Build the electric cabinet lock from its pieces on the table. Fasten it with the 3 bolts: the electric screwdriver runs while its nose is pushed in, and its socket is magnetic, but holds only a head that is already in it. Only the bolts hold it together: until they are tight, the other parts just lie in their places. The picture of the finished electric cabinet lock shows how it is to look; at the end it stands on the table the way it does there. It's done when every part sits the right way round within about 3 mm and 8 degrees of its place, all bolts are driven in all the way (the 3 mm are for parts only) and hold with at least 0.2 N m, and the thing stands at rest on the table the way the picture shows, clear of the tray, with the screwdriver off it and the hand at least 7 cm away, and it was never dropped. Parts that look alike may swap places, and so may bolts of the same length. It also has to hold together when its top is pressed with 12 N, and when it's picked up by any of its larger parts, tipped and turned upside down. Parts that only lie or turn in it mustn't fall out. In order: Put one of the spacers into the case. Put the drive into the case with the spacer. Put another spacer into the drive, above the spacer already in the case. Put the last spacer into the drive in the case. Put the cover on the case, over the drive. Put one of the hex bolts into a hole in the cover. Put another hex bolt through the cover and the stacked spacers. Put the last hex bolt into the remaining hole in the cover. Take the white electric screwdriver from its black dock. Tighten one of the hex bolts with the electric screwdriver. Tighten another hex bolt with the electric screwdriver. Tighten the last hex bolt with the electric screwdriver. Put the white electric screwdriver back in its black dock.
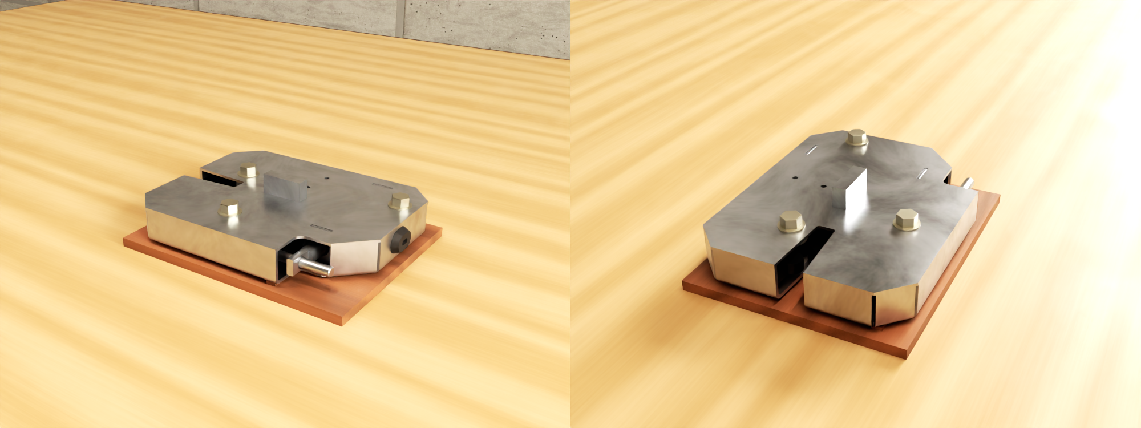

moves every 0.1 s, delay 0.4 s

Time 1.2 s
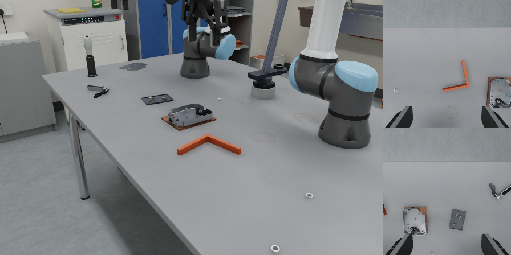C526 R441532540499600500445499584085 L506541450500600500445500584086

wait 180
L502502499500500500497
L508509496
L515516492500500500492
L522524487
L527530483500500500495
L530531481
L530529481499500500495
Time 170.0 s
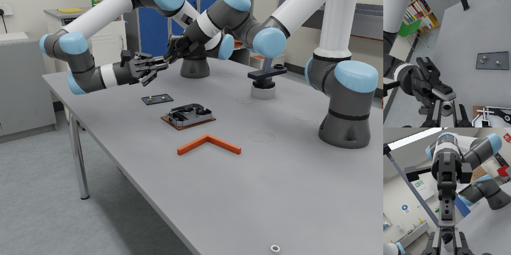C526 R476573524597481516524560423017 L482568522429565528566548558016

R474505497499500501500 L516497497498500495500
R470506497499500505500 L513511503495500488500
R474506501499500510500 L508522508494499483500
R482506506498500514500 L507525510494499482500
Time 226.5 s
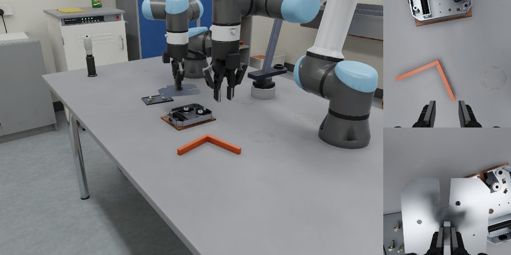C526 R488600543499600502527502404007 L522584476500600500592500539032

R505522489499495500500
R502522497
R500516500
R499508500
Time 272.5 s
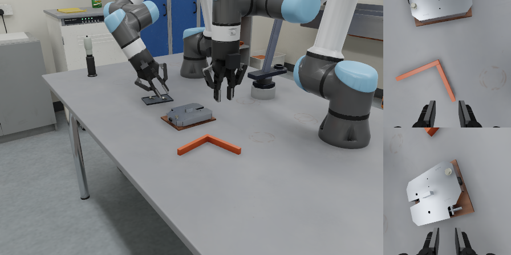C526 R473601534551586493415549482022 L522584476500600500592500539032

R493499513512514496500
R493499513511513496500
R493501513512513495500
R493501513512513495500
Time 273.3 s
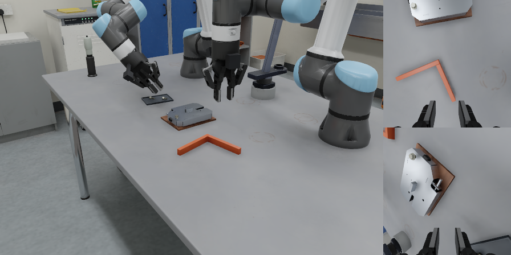C526 R467602546561579498427557536022 L522584476500600500592500539032

R493500513513512497500
R493500513513512497500
R494501513514512496500
R493501513514512496500
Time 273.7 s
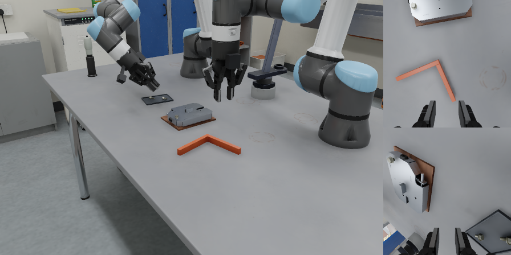C526 R464602552565576500439552560022 L522584476500600500592500539032

R493501513514511497504
R493500512514511497500
R493500512514511497497
R494500513514511497500
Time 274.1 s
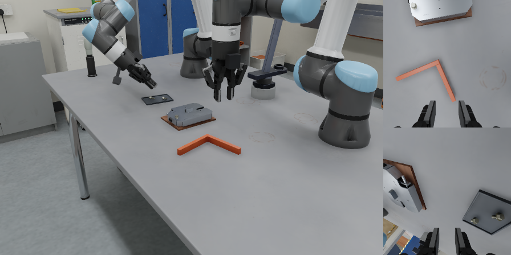C526 R461602558570572503455540580022 L522584476500600500592500539032

R494501513514511497500
R493501513515510497500
R493501514515510497500
R493503513515510497500
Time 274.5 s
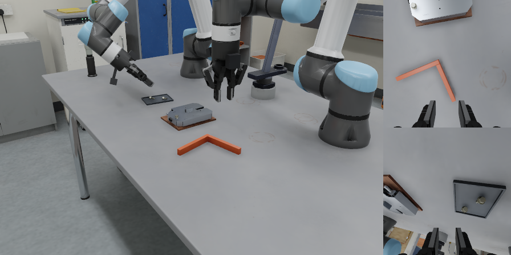C526 R458602563573568505472524593023 L522584476500600500592500539032

R494507512514509497500
R495516509510507498500
R497522505506504499500
R499521502503501500500
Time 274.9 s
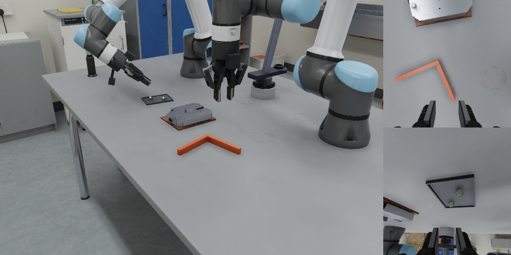C526 R456602569577563507489503599023 L522584476500600500592500539032

R501515500501500500500
R501508500
R500502500
hold
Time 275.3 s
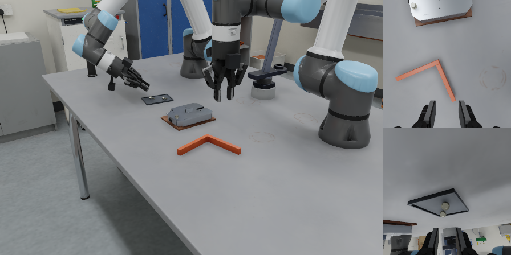C526 R454609572580560508498489599023 L522584476500600500592500539032

hold
hold
hold
hold
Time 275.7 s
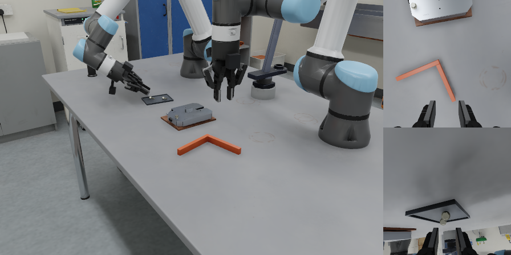C526 R454612572580560508498489599023 L522584476500600500592500539032

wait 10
R500501500500500500497
R503505500500499500500
R506510500500497500500
R506510501500497500500
R505508501
R504507501
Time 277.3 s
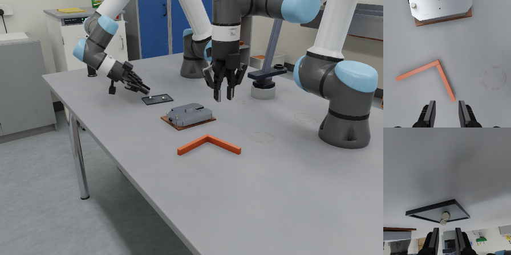C526 R454612572580560508498489599020 L522584476500600500592500539032

R503506500
R502503500
R501501500
hold
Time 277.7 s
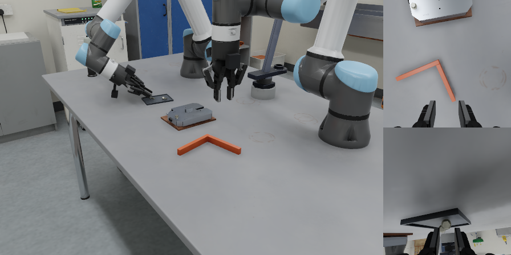C526 R456616573579560511494489599020 L522584476500600500592500539032

R500500500500500500480
hold
hold
hold
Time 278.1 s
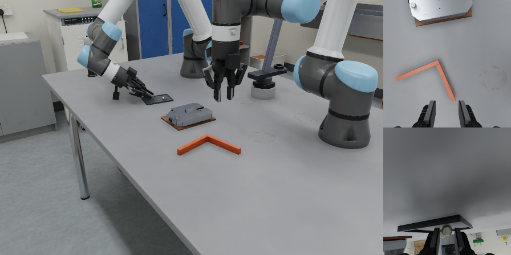C526 R457618573579560511494489599020 L522584476500600500592500539032

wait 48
R500495500
R499484500
R501472498500499502500
R507465493499499506500
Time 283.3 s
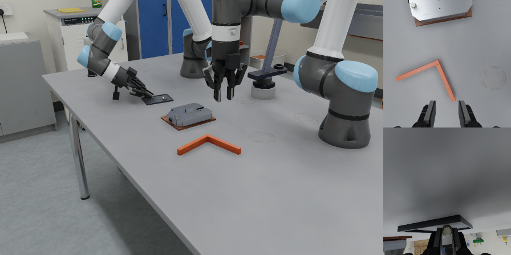C526 R457618573579560511494489599013 L522584476500600500592500539032

R513467488498499511500
R518478485497499515500
R520488483496499517500
R521495482496499518500
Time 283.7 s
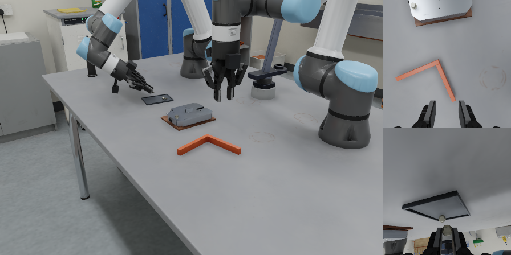C526 R458609572578562511494489599013 L522584476500600500592500539032

R521498481496499519500
R521499480496499519500
R521499481496499519500
R521500481497498519500
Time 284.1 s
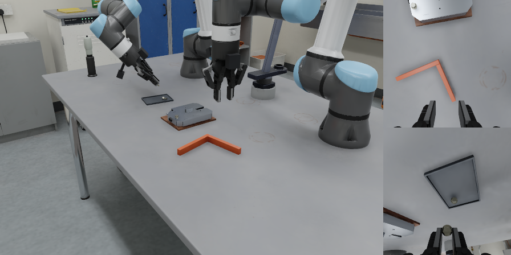C526 R465601565561579509494492600013 L522584476500600500592500539032

R521500481497498519500
R521500481496498519500
R520499481496498519500
R520498480497498519500
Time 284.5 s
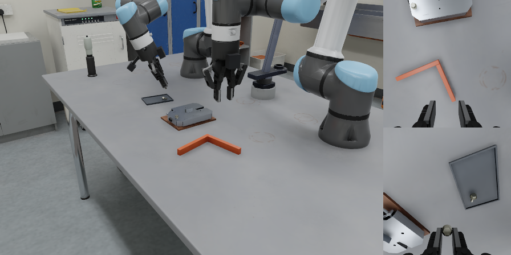C526 R475600557536593507494495600013 L522584476500600500592500539032

R520498481497499519500
R521498481497498519500
R520499481497498518500
R520501482498498518500
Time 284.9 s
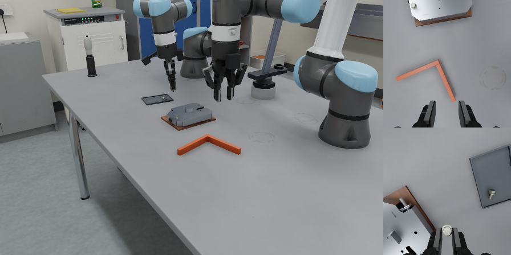C526 R484600548508600503492497600013 L522584476500600500592500539032

R518507484498498517500
R513516488498499513500
R508522494499499507500
R503521498
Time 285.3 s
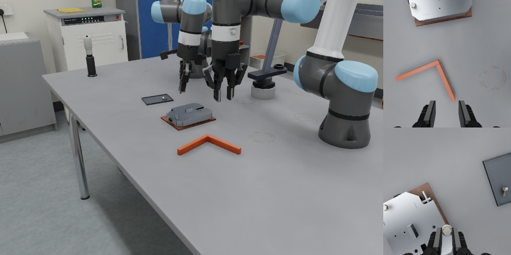C526 R493599539480598499490499599013 L522584476500600500592500539032

R501515499
R500507499500500500500
R500502500
hold
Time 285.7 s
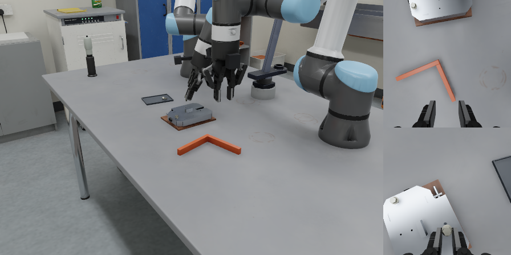C526 R498606535465594498488498599013 L522584476500600500592500539032

hold
hold
hold
hold
hold
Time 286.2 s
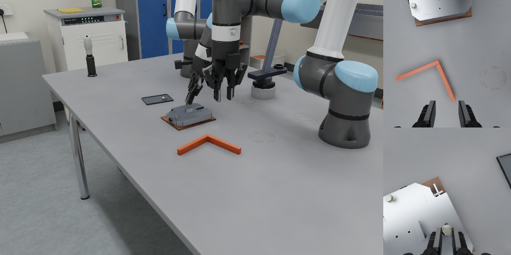C526 R498609535465593497488498599013 L522584476500600500592500539032

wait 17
R500502500
R500504499
R500504499
R500503500
R499503500
R499502500
R499502500
R499502500
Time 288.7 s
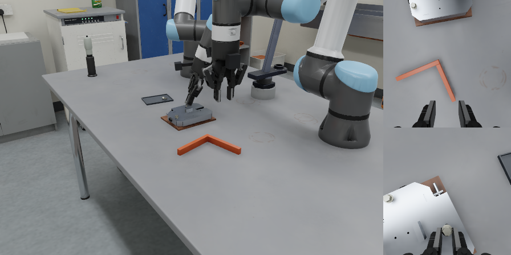C526 R498610534465593498488498599013 L522584476500600500592500539032

hold
R500502500
hold
R500502500
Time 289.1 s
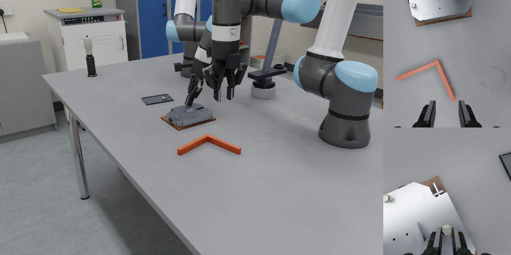C526 R497611534464593497488498599013 L522584476500600500592500539032

hold
hold
hold
hold
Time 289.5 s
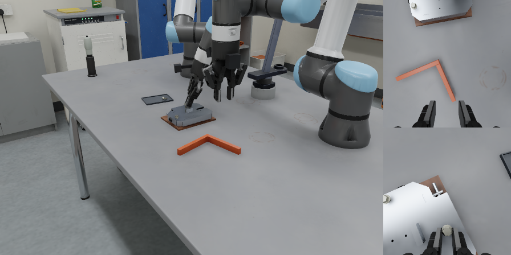C526 R497612534465593498488498599013 L522584476500600500592500539032

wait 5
R500500500500500500514
R500500500500500500508
hold
hold
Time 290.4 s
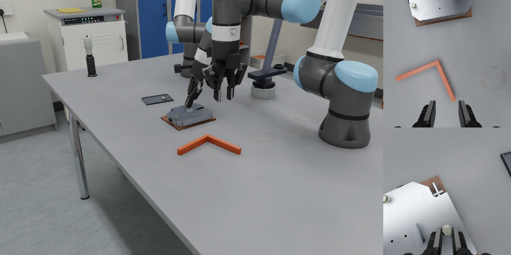C526 R497612534465593497488498599013 L522584476500600500592500539032

hold
hold
hold
hold
